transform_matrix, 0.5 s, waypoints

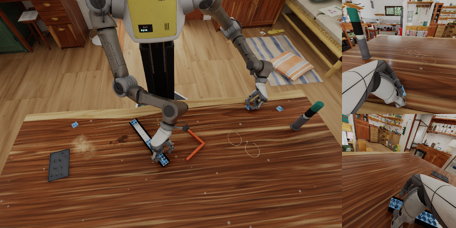R 669 -12 74, 27 15 -95, 49 -87 0, 23, tips 15 23 122, 17 78 124, 7 47 80, -11 43 71. L 395 512 9, 20 -54 -82, -92 -39 3, 0, tips 18 -39 122, 19 -58 123, 7 -48 69, -11 -45 61. Base. Camera 975 4 869, -56 4 -83, 10 99 -2
right matrix: 0.825 0.493 0.274 0.669 0.469 -0.870 0.155 -0.012 0.315 0.001 -0.949 0.074; gripper: 0.023; thumb: 0.015 0.023 0.122; index: 0.017 0.078 0.124; middle: 0.007 0.047 0.080; ring: -0.011 0.043 0.071
left matrix: 0.332 -0.922 0.198 0.395 -0.751 -0.385 -0.536 0.512 0.571 0.029 -0.821 0.009; gripper: 0.000; thumb: 0.018 -0.039 0.122; index: 0.019 -0.058 0.123; middle: 0.007 -0.048 0.069; ring: -0.011 -0.045 0.061
base: 0.000 0.000 0.000

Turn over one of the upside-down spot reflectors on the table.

right matrix: 0.825 0.493 0.274 0.669 0.469 -0.870 0.154 -0.011 0.315 0.001 -0.949 0.073; gripper: 0.024; thumb: 0.015 0.024 0.123; middle: 0.007 0.047 0.081
left matrix: 0.331 -0.922 0.200 0.396 -0.750 -0.386 -0.537 0.512 0.572 0.028 -0.820 0.015; thumb: 0.018 -0.047 0.119; index: 0.020 -0.052 0.119; middle: 0.007 -0.049 0.068; ring: -0.011 -0.046 0.061
